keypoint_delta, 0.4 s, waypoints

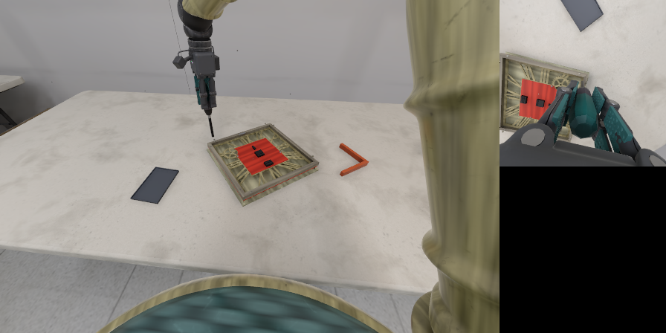R -145 278 601, -4 100 -3, -45 0 89, 27. Base. Head 6 44. Camera 1258, 0 70 71, 100 0 0

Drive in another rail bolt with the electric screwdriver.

R508513522488500522512500476 B500500500
